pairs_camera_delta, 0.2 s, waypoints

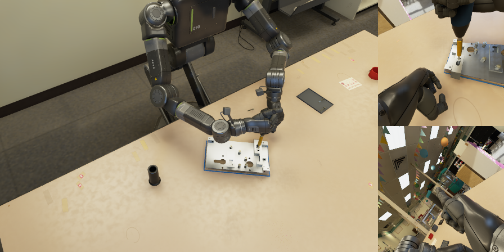R 324 -67 1125, 69 -63 36, 70 43 -57, 0, tips 67 94 79, 22 35 73, 5 31 69, -11 27 63, -28 39 74. L 323 4 1318, -37 56 74, -55 -77 31, 5, tips 17 -32 107, 18 -62 108, 6 -43 74, -10 -40 66, -21 -39 59. Base. Camera 1057, 0 -64 -77

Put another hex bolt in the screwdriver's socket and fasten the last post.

R: position x=+0 y=+1 z=+1 rotation rx=-0.3 ry=-0.1 rz=+0.1 thumb thumb_x=-2 thumb_y=+1 thumb_z=+1 index index_x=+1 index_y=+1 index_z=-4 middle middle_x=+0 middle_y=+3 middle_z=-6 ring ring_x=-1 ring_y=+3 ring_z=-5 little little_x=+0 little_y=+0 little_z=-3 | L: position x=+0 y=+0 z=+0 thumb thumb_x=+0 thumb_y=+0 thumb_z=+0 index index_x=+0 index_y=+0 index_z=+0 middle middle_x=+0 middle_y=+0 middle_z=+0 ring ring_x=+0 ring_y=+0 ring_z=-1 little little_x=+0 little_y=+0 little_z=+0 | base forward=+0 left=+0 turn_left=+0.0
